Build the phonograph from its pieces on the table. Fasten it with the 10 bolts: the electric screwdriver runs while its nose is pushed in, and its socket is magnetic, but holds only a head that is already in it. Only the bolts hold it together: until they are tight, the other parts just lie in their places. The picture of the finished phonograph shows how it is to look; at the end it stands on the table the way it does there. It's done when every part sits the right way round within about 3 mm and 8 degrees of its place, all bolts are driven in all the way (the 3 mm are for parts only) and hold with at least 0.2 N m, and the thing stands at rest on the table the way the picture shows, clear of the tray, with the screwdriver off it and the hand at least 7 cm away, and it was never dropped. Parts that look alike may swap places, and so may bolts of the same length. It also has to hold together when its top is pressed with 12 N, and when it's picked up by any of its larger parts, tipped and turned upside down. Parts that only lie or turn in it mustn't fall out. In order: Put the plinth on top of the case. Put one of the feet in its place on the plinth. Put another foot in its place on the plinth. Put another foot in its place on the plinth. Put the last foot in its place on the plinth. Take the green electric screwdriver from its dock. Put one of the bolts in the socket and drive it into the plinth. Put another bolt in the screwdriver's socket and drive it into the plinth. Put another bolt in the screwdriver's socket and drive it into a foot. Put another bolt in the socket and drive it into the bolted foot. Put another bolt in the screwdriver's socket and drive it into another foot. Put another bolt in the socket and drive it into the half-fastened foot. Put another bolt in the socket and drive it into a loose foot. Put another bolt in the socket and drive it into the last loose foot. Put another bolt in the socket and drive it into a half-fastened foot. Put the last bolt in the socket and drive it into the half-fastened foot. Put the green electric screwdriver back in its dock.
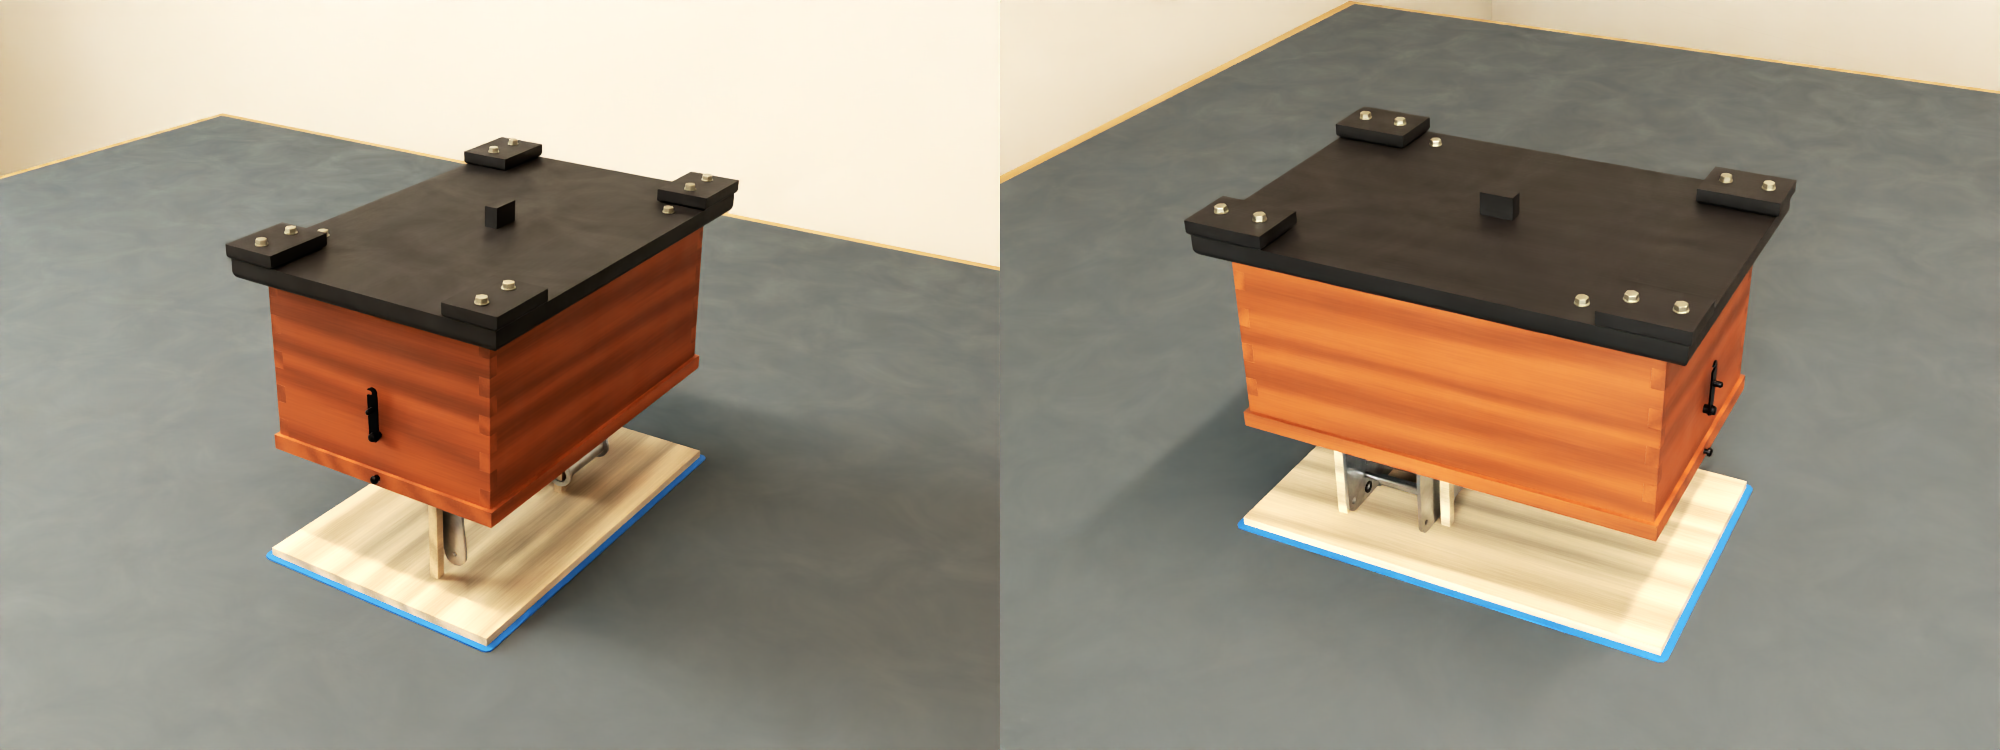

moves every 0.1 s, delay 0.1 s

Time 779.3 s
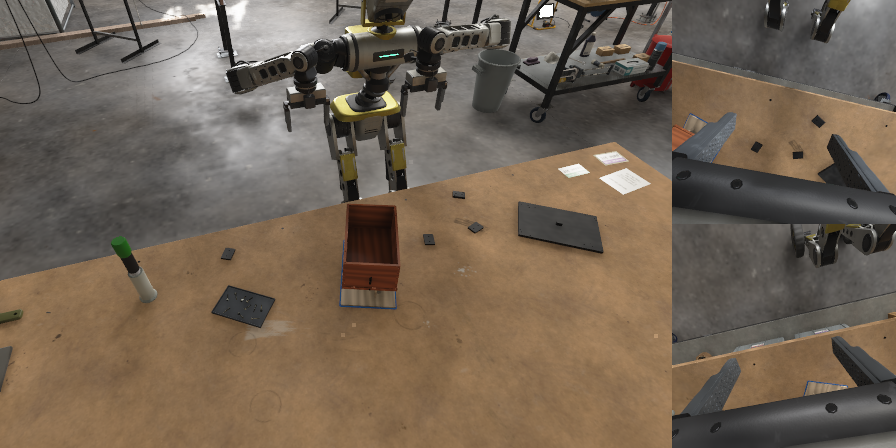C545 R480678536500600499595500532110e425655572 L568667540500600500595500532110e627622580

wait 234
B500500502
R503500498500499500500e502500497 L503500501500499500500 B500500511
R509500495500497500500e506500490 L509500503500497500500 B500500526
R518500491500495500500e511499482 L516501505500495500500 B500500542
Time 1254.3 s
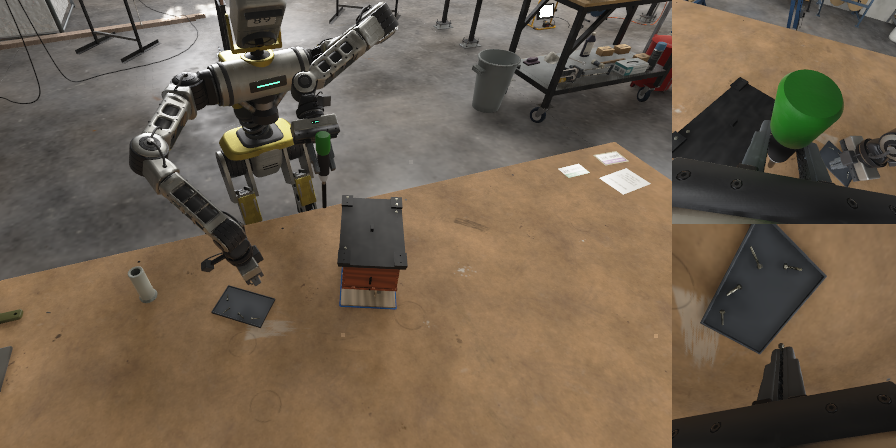C545 R448729423516598515441498581002e387650458 L495655449525561425405500469029e531601539

R518489513501470484500
R516490511500470484500
R515490510500471483500
R515491510499472481500
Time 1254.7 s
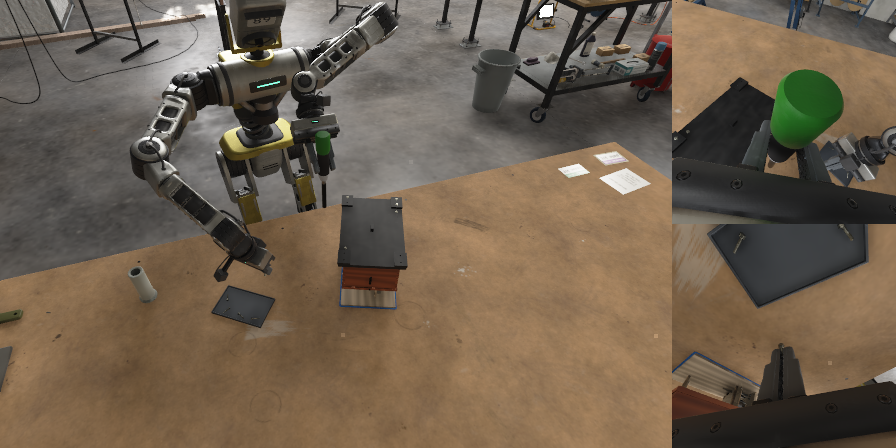C545 R456724428529592527413514547002e387653459 L495655449525561425405500469029e531601540

R515491510497472480500
R514490510496473480500
R513490509496474479500
R513491509495475478500
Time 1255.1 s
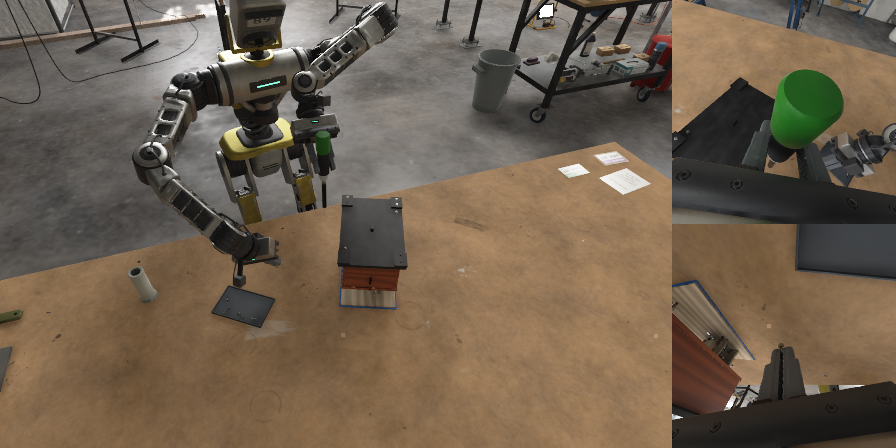C545 R462720432542582538410542507002e387657459 L495655449525561425405500469029e531601540

R513491510494476477500
R513490509493477477500
R513490508492478476500
R513491509492478475500
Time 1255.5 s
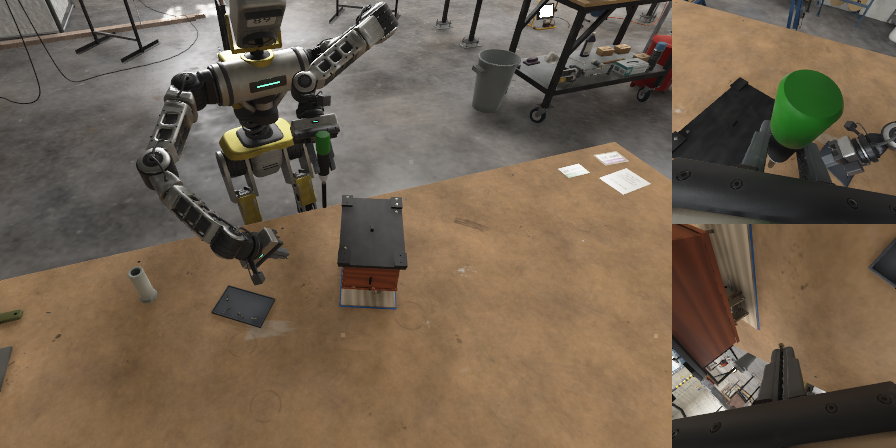C545 R468716436552570548433569472002e388662460 L495655449525561425405500469029e531601540

R513491509491479475500
R513490509490481474500
R514490510490483473500
R513490509489484473500
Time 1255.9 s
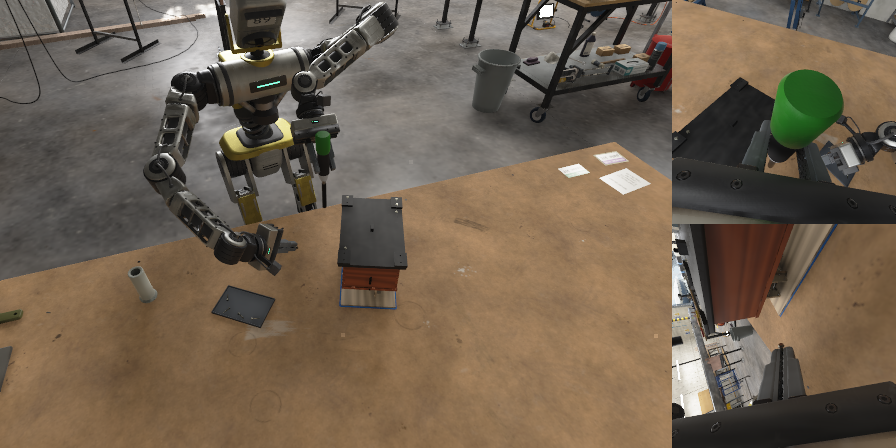C545 R474712440561556557476581447002e391667461 L495655449525561425405500469029e531601540

R514488509488485472500
R514488510488486472500
R514488510488487471500
R515487511487489471500
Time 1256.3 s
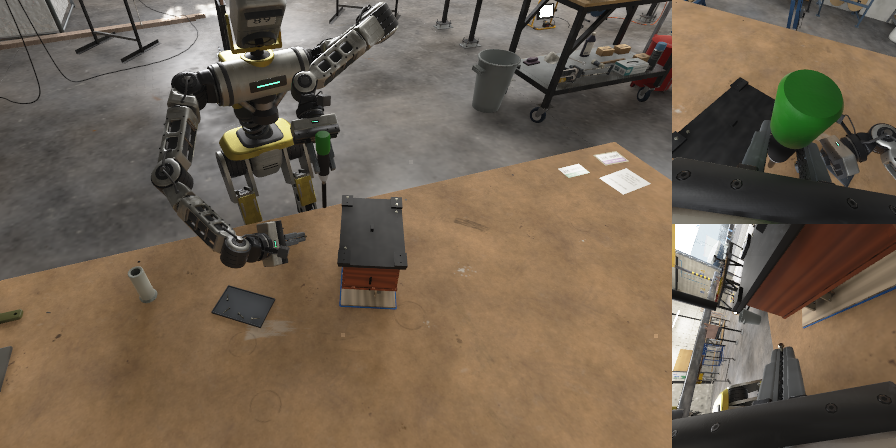C545 R480707445567539563522570432002e394672463 L495655449525561425405500469029e531601540

R516487512487490471500 L500500501
R517486513486491470500
R518486512486493470500
R518486512487495472500
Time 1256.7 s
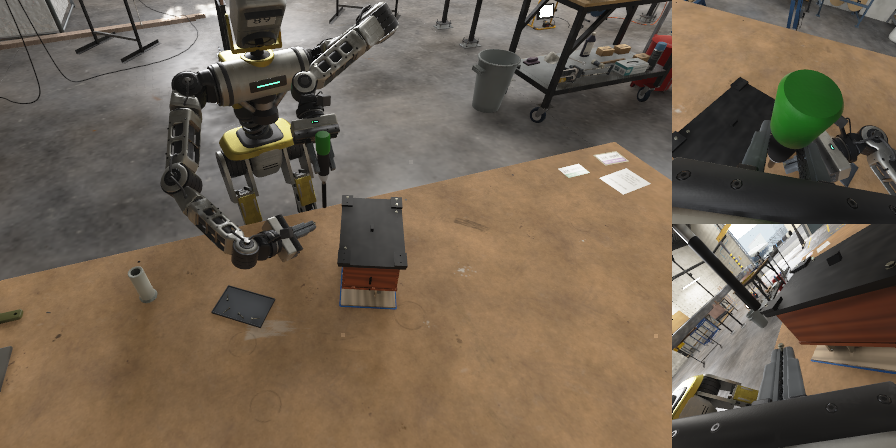C545 R487701450571521567557537427002e398678465 L495655450525561425405500469029e531601540

R516487510488496475500
R513489508491498480500
R509492506494499487500
R504496503497500494500
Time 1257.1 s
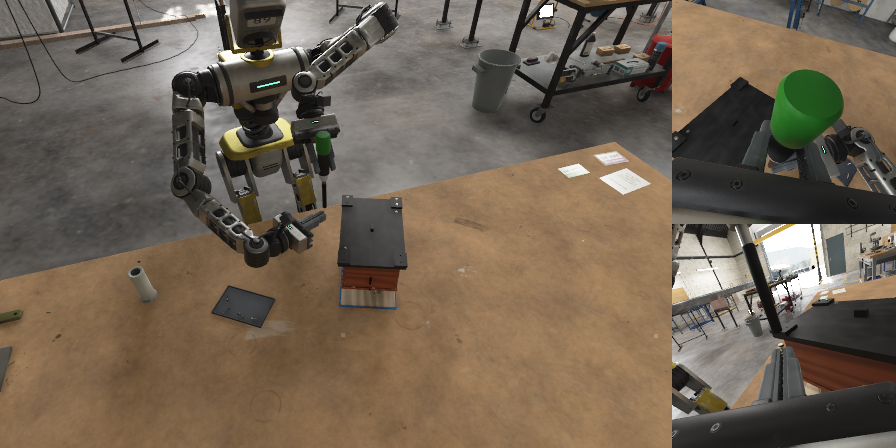C545 R493696454573507568568503427002e403682467 L495655450525561425405500469029e531601540

R501499501
R500500500
hold
hold
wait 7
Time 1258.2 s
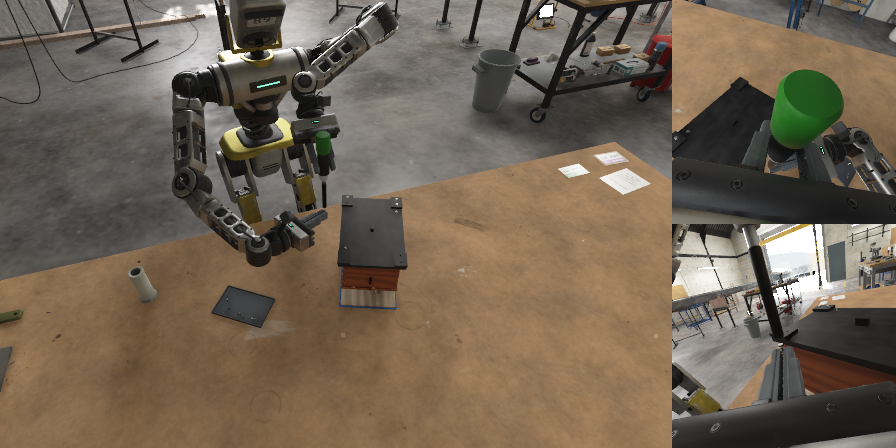C545 R494695454573506568568500427002e403682468 L495655450525561425405500469029e531601540

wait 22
L500500501
L500502500
L500504500
L500505500
L500504501
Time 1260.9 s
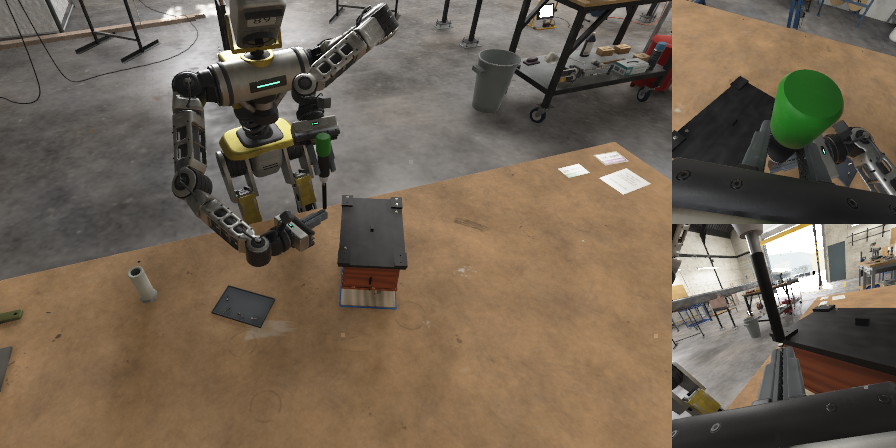C545 R494695454573506568568500427002e403682468 L495657449525561425405500469029e531601539

L500503501
L500503500
L500504500
L499504500
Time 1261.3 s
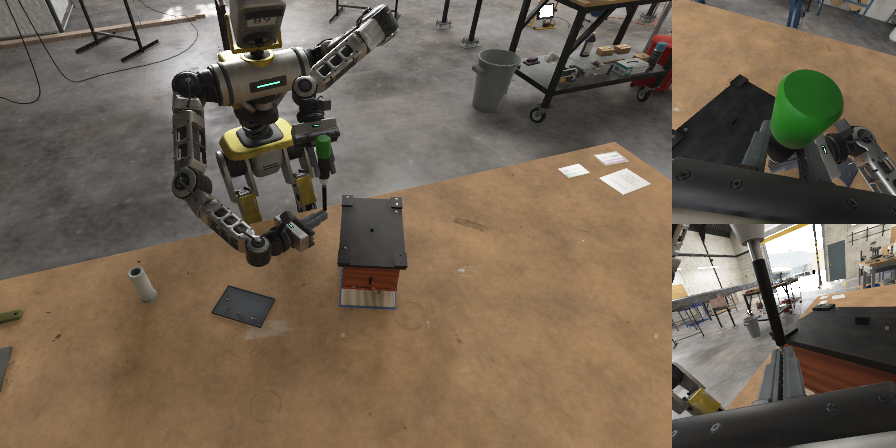C545 R494696454573507568568500427002e403682468 L496658450525561425405500469029e531602539

L500505500
L500505500
L500505500
L500506501
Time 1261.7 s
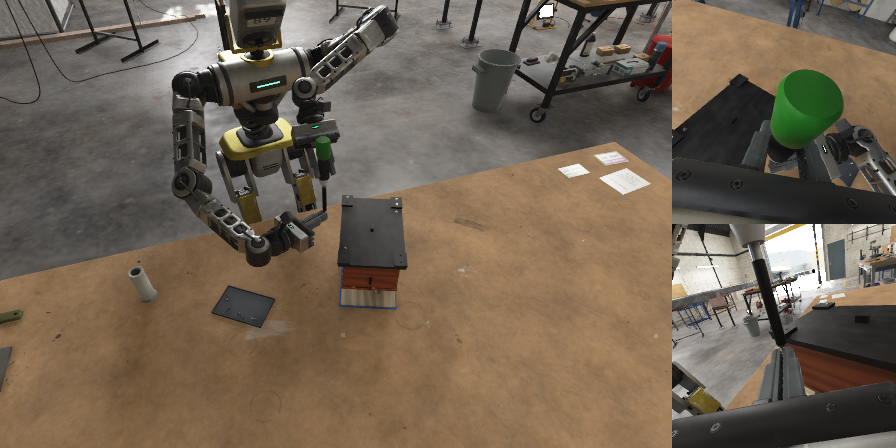C545 R494696454573507568568500427002e403682468 L495659449525561424405500469029e531602538

L500507501
L500507501
L499506500
R500497501501499499500 L499506499
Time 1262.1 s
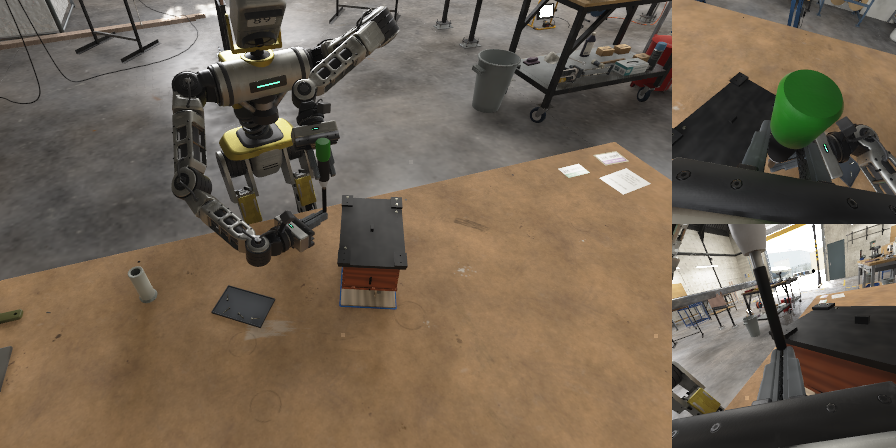C545 R494696454573507568568500426002e403682468 L495660450525561425405500469029e531603538

R500497501
L500502499
L500498500
L500496500
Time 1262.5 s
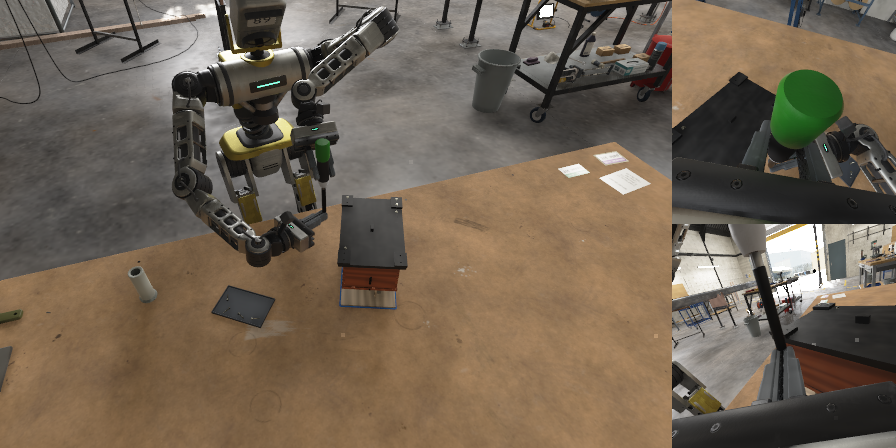C545 R494696454573507568568500427002e403682468 L495660449525561425405500469029e531603538

L500498500
hold
L500500500
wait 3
R500500500
hold
hold
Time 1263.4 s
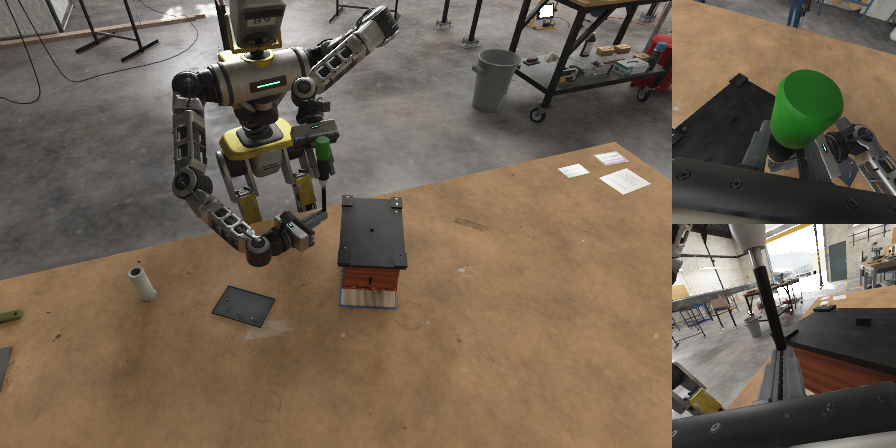C545 R494695454573506568568500427002e404682468 L495659449525561425405500469029e531603538

hold
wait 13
R500500500500500500514
R500500500500500500507
R500500500500500500495
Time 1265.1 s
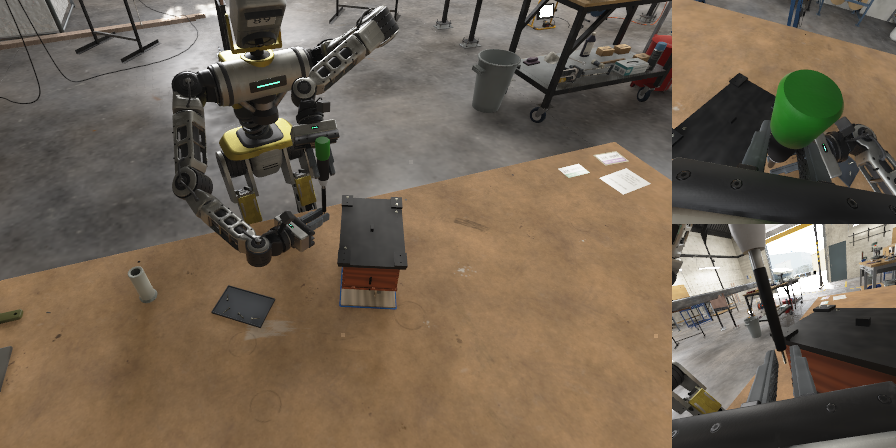C545 R494695454573506568568500427016e404682468 L495659449525561425405500469029e531603538

hold
R497500497500500500497 L500495500
R491500492 L500486500
R482505485497500503500 L507480506e503490513
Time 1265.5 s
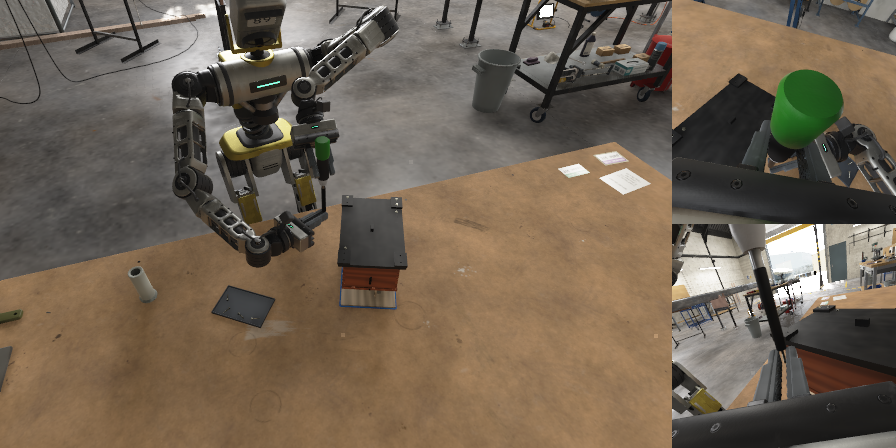C545 R493695453573506568568500427006e404682467 L495658449525561424405500469029e531603538

R474512481492500508504 L518480515
R468518478488500512500 L526484521
R464522475485500515500 L529487524
R462524474483500518500 L525492522e519499529
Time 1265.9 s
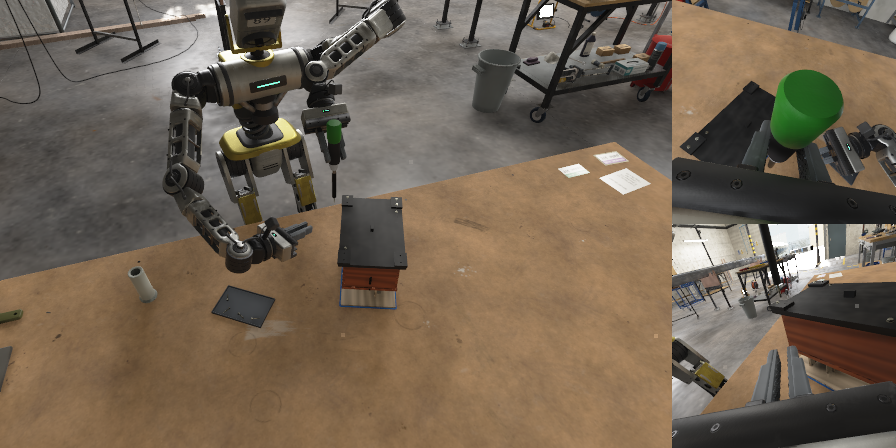C545 R481701444571525566568500427010e399678465 L503651456524561425405500469029e536599547

R462524474480500521500e480478491 L519495517
R462523475479499522500 L512498510
R463521475478499522500
R464521475478500522500
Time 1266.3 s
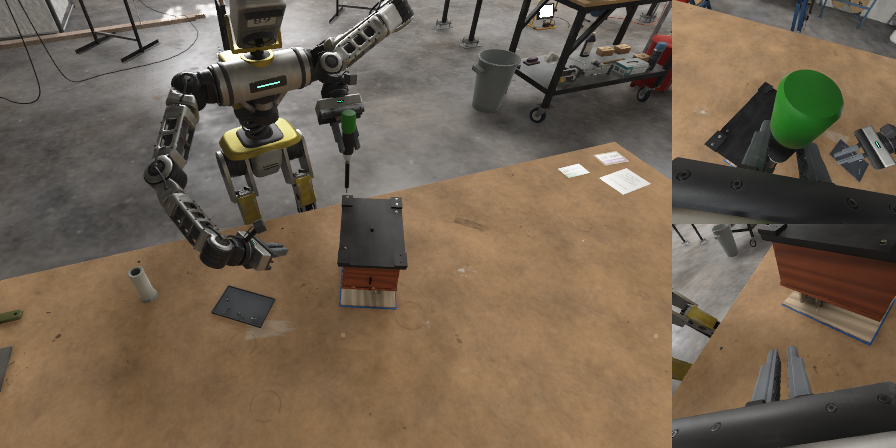C545 R464711433556563553569500428010e391669461 L511649462524561425405500469029e543600557

R463521475478500523500
R462521474479500523500
R461520473479499522500
R459519472481499520500 L501499500
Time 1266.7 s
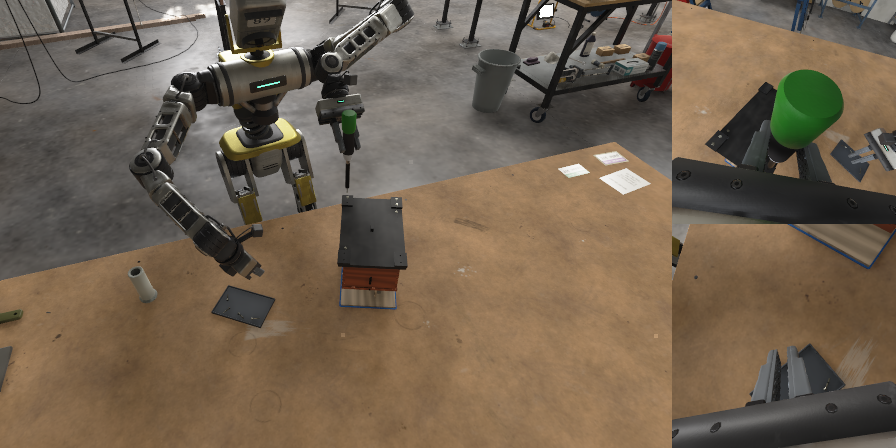C545 R448720422529592527569500428010e384663460 L511649462525561425405500469029e543600557

R458518471483500518500
R461520474486500515500 L500500500
R470524480489499511500
R480525487493499507500
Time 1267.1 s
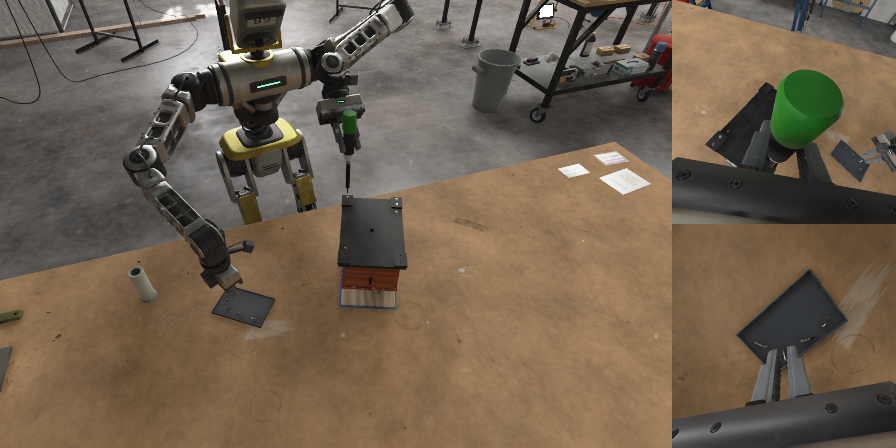C545 R430729410504600505570500429010e381661460 L511649462525561425405500469029e544600557

R492521494497500503500
R498514499
hold
hold
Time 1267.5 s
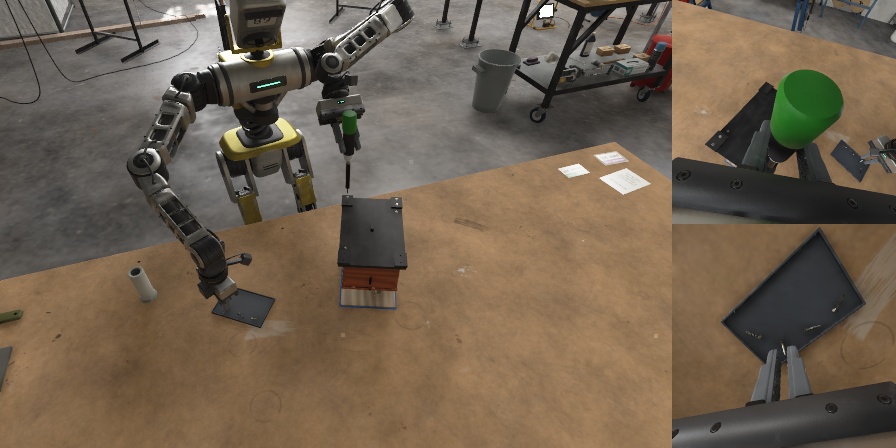C545 R427737408500600500570500429010e381664461 L511649462525561425405500469029e543600557

hold
hold
L500499500
hold
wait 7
